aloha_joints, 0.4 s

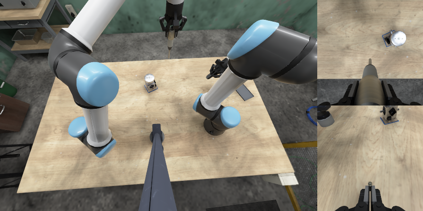R joints -40 2 124 85 68 33, 406 -419 125, -23 68 -70, 97 19 -13, 2. L joints 40 27 46 74 91 40, 492 -111 413, 1 1 -100, 0 100 1, 37. Camera -103 -4 839, 38 -2 -92, -6 -100 0
[0.695, 0.474, 0.809, 1.290, 1.583, 0.694, 0.44, -0.702, 0.040, 2.159, 1.484, 1.195, 0.583, 0.02]

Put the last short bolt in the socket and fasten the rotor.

[0.695, 0.474, 0.806, 1.288, 1.582, 0.694, 0.33, -0.530, 0.139, 2.076, 1.338, 1.016, 0.547, 0.00]
